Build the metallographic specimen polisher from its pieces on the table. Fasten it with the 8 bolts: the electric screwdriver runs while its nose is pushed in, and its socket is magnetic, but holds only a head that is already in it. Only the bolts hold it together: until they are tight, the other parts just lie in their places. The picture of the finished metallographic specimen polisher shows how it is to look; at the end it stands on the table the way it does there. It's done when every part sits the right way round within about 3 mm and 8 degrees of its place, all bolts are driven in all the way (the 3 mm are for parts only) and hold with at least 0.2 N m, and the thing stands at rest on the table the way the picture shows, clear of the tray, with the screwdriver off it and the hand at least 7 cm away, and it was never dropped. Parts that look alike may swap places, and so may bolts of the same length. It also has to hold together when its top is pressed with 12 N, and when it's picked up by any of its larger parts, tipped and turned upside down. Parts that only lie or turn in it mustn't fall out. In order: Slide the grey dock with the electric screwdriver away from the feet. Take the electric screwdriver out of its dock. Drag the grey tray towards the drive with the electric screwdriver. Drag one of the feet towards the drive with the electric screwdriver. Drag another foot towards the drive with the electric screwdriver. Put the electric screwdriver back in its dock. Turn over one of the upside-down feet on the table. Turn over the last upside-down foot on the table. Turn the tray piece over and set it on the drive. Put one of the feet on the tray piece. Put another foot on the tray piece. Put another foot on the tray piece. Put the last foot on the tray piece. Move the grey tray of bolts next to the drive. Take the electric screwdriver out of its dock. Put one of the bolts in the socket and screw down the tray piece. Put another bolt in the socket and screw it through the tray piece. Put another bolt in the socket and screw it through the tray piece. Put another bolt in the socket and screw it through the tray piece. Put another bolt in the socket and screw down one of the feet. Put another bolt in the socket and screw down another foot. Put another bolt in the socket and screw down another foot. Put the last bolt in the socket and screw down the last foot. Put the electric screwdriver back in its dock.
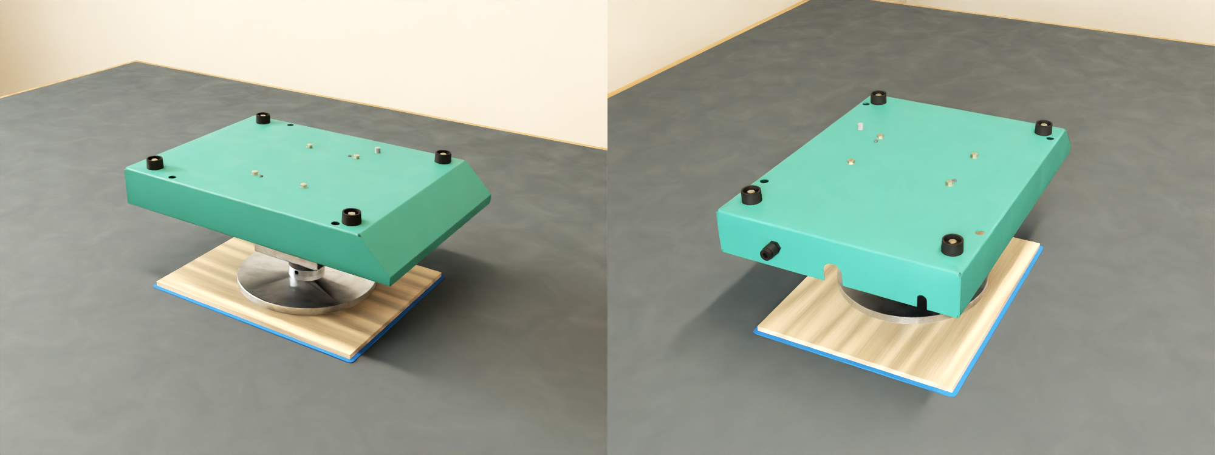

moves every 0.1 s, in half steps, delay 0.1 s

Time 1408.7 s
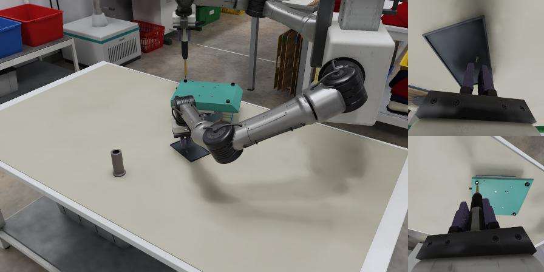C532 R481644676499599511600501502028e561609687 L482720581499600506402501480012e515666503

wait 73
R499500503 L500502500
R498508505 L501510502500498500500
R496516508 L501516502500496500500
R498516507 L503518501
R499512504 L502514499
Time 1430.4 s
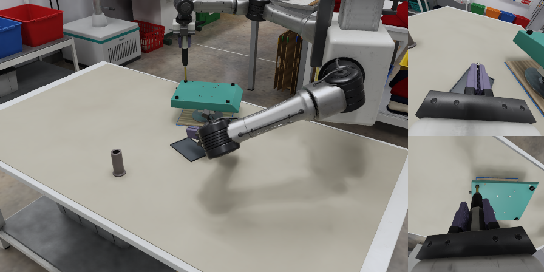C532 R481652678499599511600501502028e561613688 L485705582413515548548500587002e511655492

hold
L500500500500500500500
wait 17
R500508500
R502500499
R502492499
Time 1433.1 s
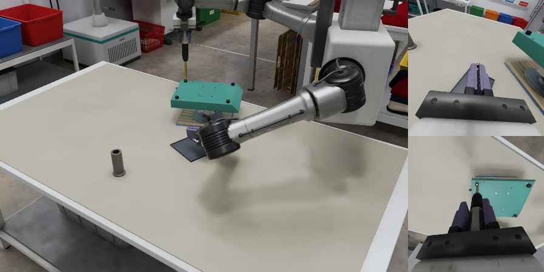C532 R482645676499599511600501500028e561611688 L485705582413514548548500587002e511656492

R509494399498518501500
R511504390498520501500
R506502390496522501500
R502502391496522501500e468494469
R502502391498520501500
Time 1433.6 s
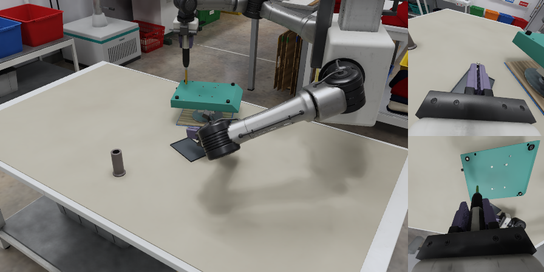C532 R484644650500600510599502483028e557609683 L485705582413514548548500587002e511656492

R502502391500520500500 L500502500
R504504391499522498500
R503502387497522499500e459494442
R502506383497522499500
R504508384499520498500
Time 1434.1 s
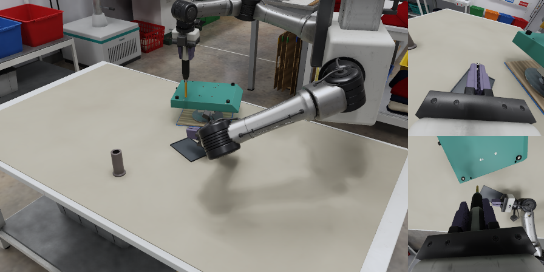C532 R485645620502600509593501464028e546608671 L485705582413514548548500587002e511656492

R507510385502520499500
R507512387502522499500e462496426
R506514394501520497500
R505520409501516497500
R504528433499512498500
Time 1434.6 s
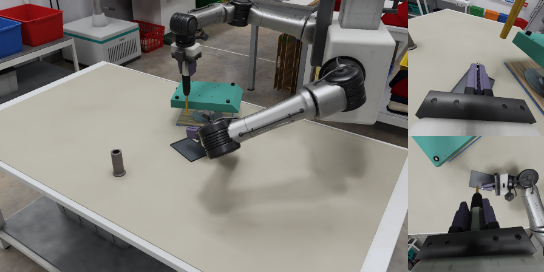C532 R487648591506599510585500447028e536608652 L485705582413514548548500588002e511655492

R503526467500506500500
R502524493
hold
R499504503
hold
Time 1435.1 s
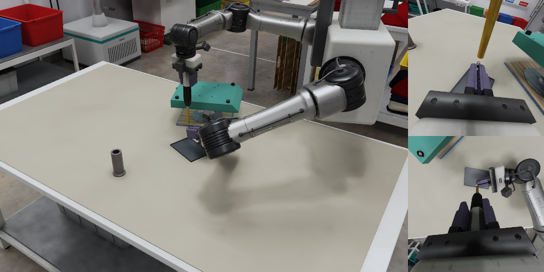C532 R488654585506599510583500444028e533612645 L485705582413514548548500587002e511655492

hold
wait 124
R500500500
R499508503
R499514503
R499514503
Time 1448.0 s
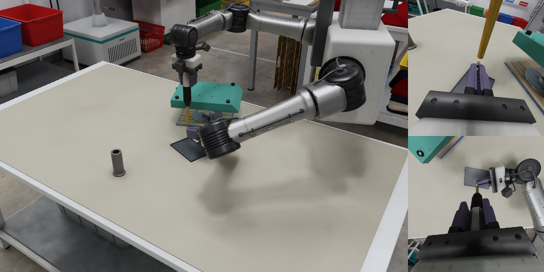C532 R488655585506599510583500444028e533612646 L485705582413514548548500587002e511655492

R500510500 L500498500
R500508500
R498504501
R499506503
R501506502 L500498500501500502500
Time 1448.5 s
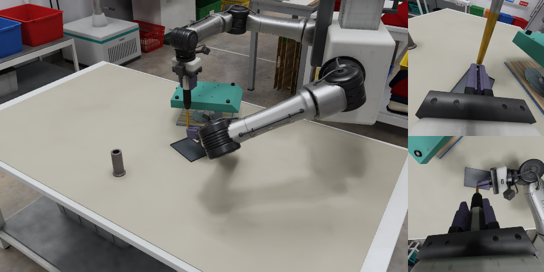C532 R487658585506599510583500444028e533614646 L485705582413514548548500587003e511655492

R500508500 L498500501501500504500
R500508500 L498498501505500507500
R500508500e500498500 L499496503505500509500
R500508500 L499496503505500509500
R500508500 L501496502505500509500
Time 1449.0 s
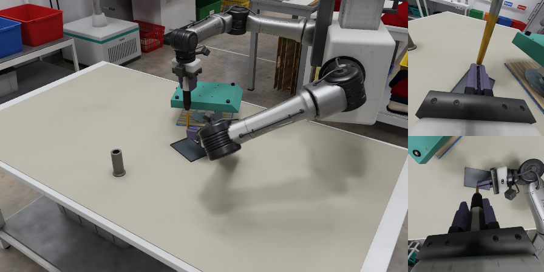C532 R487659585506599509583500444028e533614646 L485706582413510548548500587003e512657492

R500510500 L500496500503500508500
R498506501
hold
hold
R502506499500502500500 L500498500
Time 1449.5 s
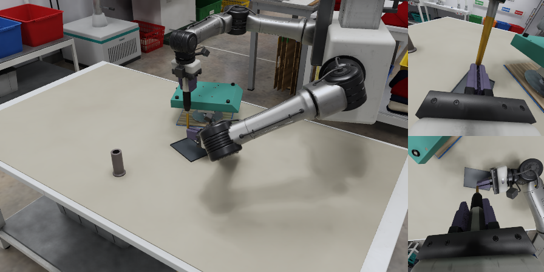C532 R487660585506599509583500444028e533614646 L485706582413506549549501587003e512658493

R504506499
R500498500500500500500 L500498500500500500500
hold
hold
hold
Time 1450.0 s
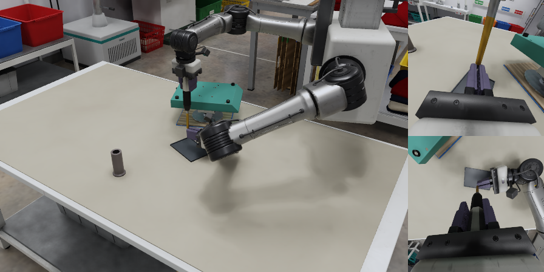C532 R487659585506599509583500444028e533614647 L485706582413506549549501587003e512658493

L500500500
L500498500
hold
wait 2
R499502498 L500496500
L500494500503498501500
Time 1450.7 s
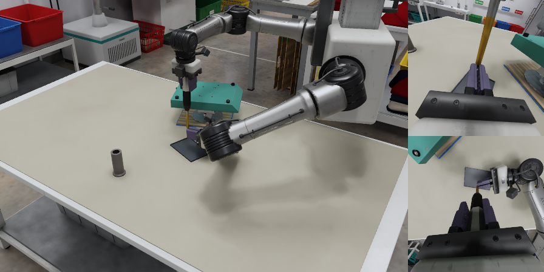C532 R487660585506599509583500444028e533614647 L485706582413506549549501587002e512658493

hold
R499502498500500500500 L501498502501500502500
hold
hold
hold
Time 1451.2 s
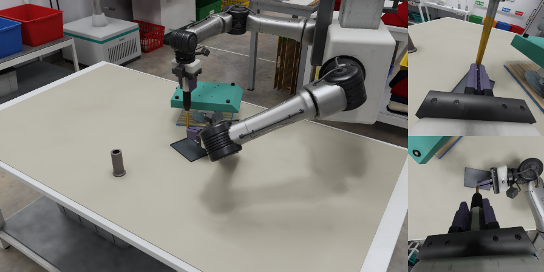C532 R487659585506599510583500444028e533614646 L485705582412506548548500588002e512658493

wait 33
L500498500501500502509
R500502500
R500500500
hold
L498498501
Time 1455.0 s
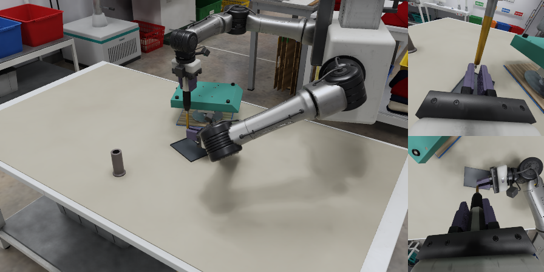C532 R487659585506599509583500444028e533614646 L485705582413505548548500588011e512658493

hold
hold
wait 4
R501492502
R501482502
R502472499
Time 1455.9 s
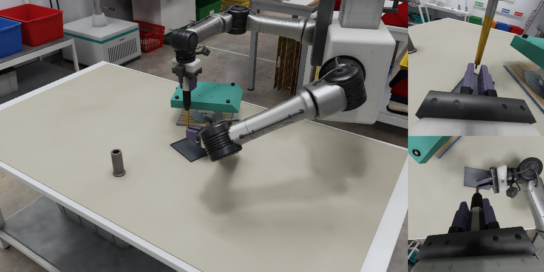C532 R487659585506599509583500444028e533614646 L485705583412505548548500588011e512658493

R501472497
R499482498
R500492500
R500496500
hold
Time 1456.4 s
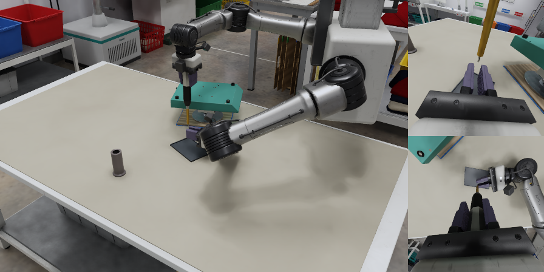C532 R488654585506599509583500444028e533612646 L485705582412505548548500588011e512658493

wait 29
R501494504
R506484511
R512468523
R521450541
R531444559500502500500
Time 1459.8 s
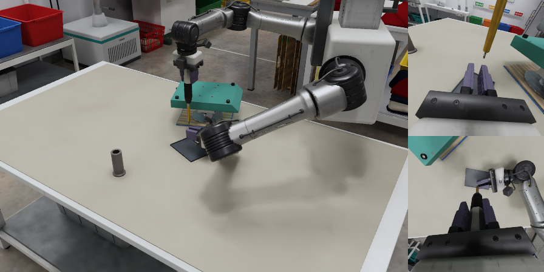C532 R489651587506599510583500444028e534610649 L485705582412505548548500588011e512658493

R539458571499504498500e534476569
R544478578499508498500
R549492585500510500500
R552496588500512500500
R552496590499512498500
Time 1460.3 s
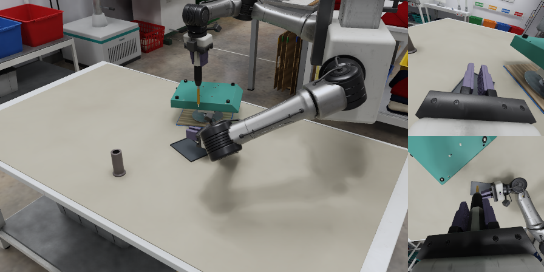C532 R499643606506599509580500440028e544606667 L485705582412505548548500588011e512658493

R552498590501510497500e565500577
R552502590502510499500
R554504587500512500500
R555504585500512500500
R554502583500512500500
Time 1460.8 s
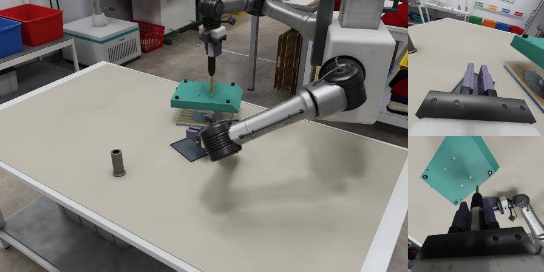C532 R513643629508599509573500432028e561608688 L485705582412505548548500588011e512658493

R550498584500512500500
R549496585499510498500e581504550
R548496578499508498500
R546498571500506500500
R542504566
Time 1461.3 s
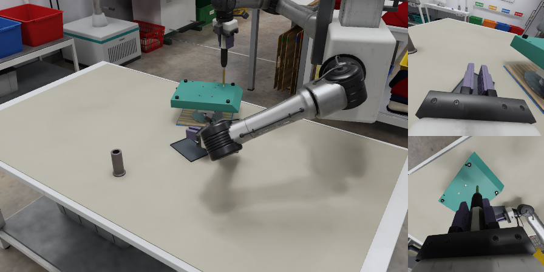C532 R527643651509599507567500425028e582610702 L485705583412505548548500588011e513658493

R535504558
R526504544
R516500528
hold
R501498502
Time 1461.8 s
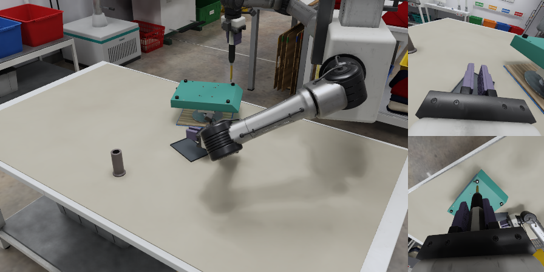C532 R535644665509599507566500425028e596613708 L485705583412505548548500588011e513658493

hold
hold
hold
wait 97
R505502502
R511508507
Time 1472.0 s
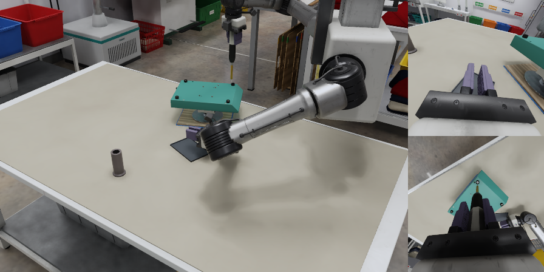C532 R535644665509599507566500425028e597613708 L485705582412505548548500588011e513658493

R511512507
R507510502
R503508501
R501506502
R500504500
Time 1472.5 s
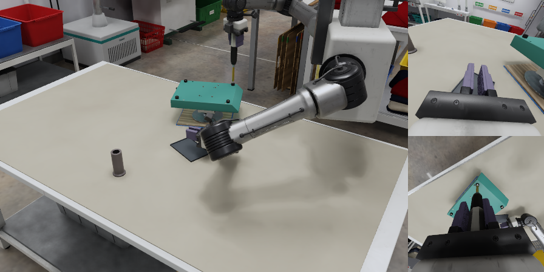C532 R537647666509599507566500425028e599614709 L485705582412505548548500588011e513658493

R500502500
R500504500
R500504500
R500502500
R498502501
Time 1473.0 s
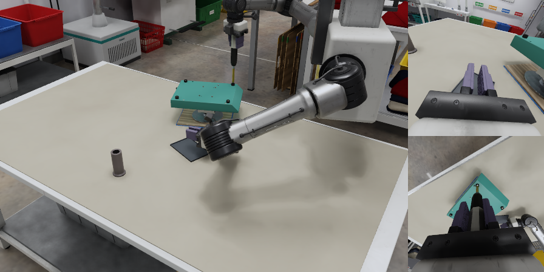C532 R537649666509599507566500425028e599615709 L485705582412505548548500588011e513658493

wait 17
R500498500
hold
hold
R500502500
R500504500
R500506500
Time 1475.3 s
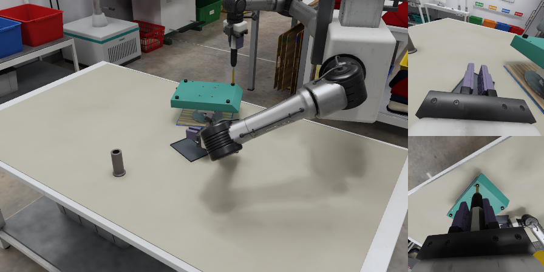C532 R537650666509599507566500425028e599615709 L485705582412505548548500588011e513658493

R500506500
R500506500
R500508500
hold
hold
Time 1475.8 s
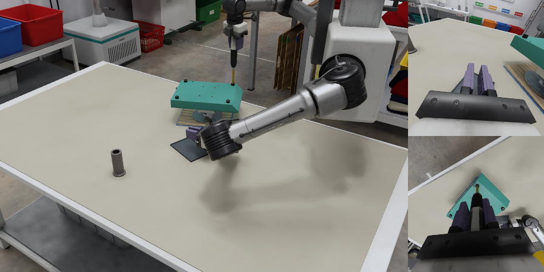C532 R537650666509599507566500425028e599615709 L485705583412505548548500588011e513658493

hold
hold
hold
hold
hold
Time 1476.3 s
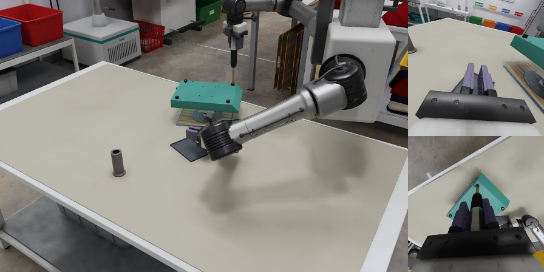C532 R537650666509599507566500425028e599615709 L485705583412505548548500588011e513658493

hold
R501500497
R501492497
R501490497
hold
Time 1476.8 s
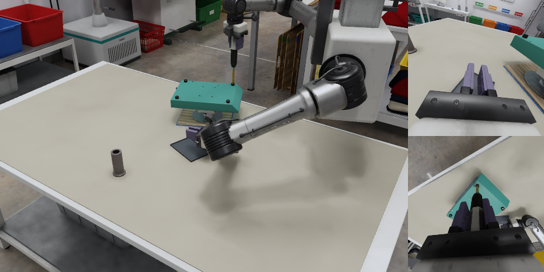C532 R537650666509599508566500424028e599615709 L485705582412505548548500588011e513658493

hold
R499500503
R501504502
R500506500
R500508500 L500500500
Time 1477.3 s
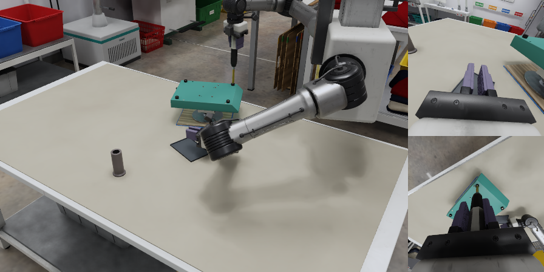C532 R537650666509599507566500425028e600615709 L485705582412505548548500588011e513658493

R500510500
hold
R500508500
hold
hold
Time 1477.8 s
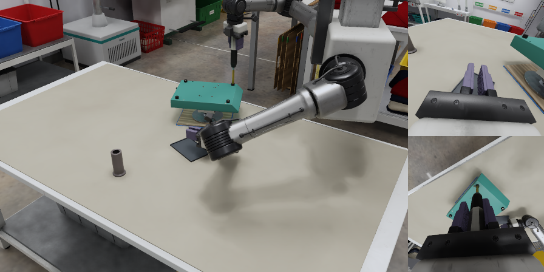C532 R537651666509599507566500425028e600616709 L485705583412505548548500588011e513658493

hold
hold
hold
hold
hold
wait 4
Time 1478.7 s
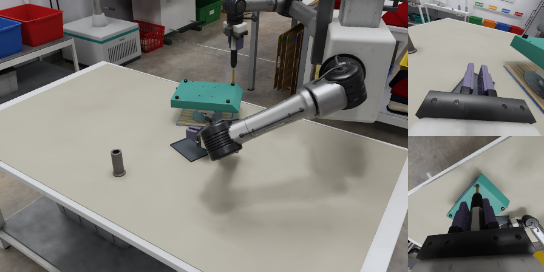C532 R537651666509599507566500425028e600616709 L485705583412505548548500588011e513658493

hold
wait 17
R500500500
R499490498
R499488498
R499488498
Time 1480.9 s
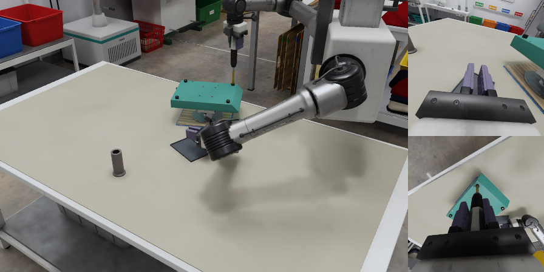C532 R537650666509599507566500424028e599615709 L485705582412505548548500588011e513658493

R500494500
R498502501
R500506500
R500508500
R500506500
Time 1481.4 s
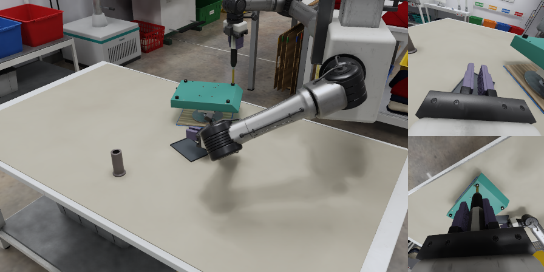C532 R537650666509599508566500424028e599615709 L485705582412505548548500588011e513658493

R500506500
R500506500
hold
hold
hold
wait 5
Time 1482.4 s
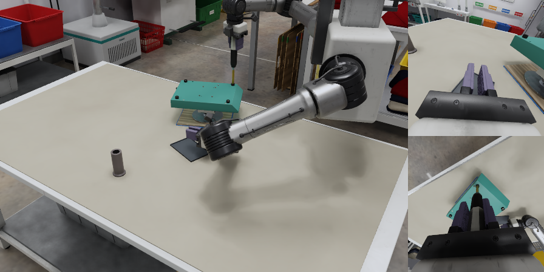C532 R537650666509599508566500425028e599616709 L485705583412505548548500588011e513658493

R500496500
R500488500
R500488500
hold
R498498501
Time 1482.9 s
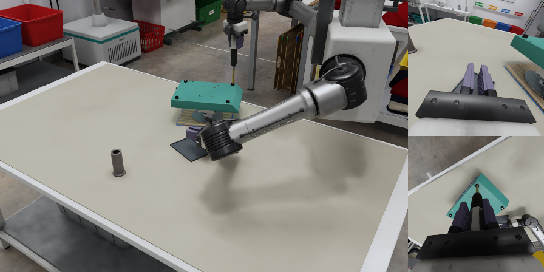C532 R537649666509599507566500425028e599615709 L485705582412505548548500588011e513658493

R498504501
R500506500
R502506499
R502506499
R500506500
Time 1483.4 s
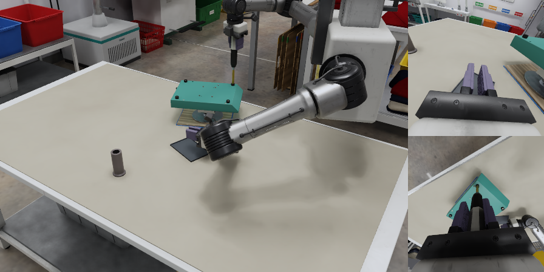C532 R537650666509599508566500425028e599616709 L485705582412505548548500588011e513658493

hold
hold
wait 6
R502498499
R501490497
R501490497
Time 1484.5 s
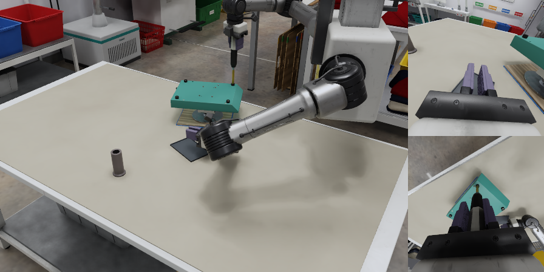C532 R537650666509599508566500425028e599616709 L485705583412505548548500588011e513658493

hold
R498498501
R499502503
R501506502
R503508501
